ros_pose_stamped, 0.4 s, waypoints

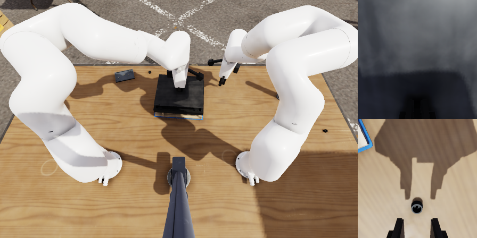R 530 -255 62, 0 0 -100, 90 -43 0, 30. L 417 -5 131, 0 0 -100, -100 8 0, 7. Head 0 63. Camera -97 0 788, 45 0 -89, 0 -100 0
right_pose: {position: {x: 0.5303, y: -0.2549, z: 0.0618}, orientation: {x: 0.844, y: 0.536, z: 0.001, w: 0.000}}
right_gripper: {position: 0.0299}
left_pose: {position: {x: 0.4174, y: -0.0049, z: 0.1311}, orientation: {x: 0.679, y: -0.734, z: 0.000, w: 0.003}}
left_gripper: {position: 0.0069}
head: {pan: -0.001, tilt: 1.100}

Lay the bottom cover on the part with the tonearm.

right_pose: {position: {x: 0.5304, y: -0.2548, z: 0.0617}, orientation: {x: 0.844, y: 0.536, z: 0.001, w: 0.000}}
left_pose: {position: {x: 0.4174, y: -0.0049, z: 0.1251}, orientation: {x: 0.679, y: -0.734, z: 0.001, w: 0.003}}
left_gripper: {position: 0.0000}
head: {pan: -0.003, tilt: 1.100}
